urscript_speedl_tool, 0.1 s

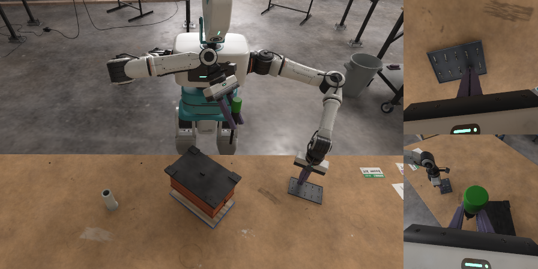R 142 643 672, 44 76 -48, -74 0 -67, 30. L 481 991 652, -1 100 0, -89 -1 45, 2. Base. Camera 1767, 1 72 69, 100 -2 0

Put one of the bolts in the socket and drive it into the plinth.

speedl(in_tool([0.000, 0.000, 0.000, 0.00, 0.00, 0.00]), a=5) # right
rq_move(254) # right
speedl(in_tool([0.017, 0.037, -0.081, -0.12, 0.12, 0.13]), a=5) # left
rq_move(255) # left
set_base([0.000, 0.000, 0.00])
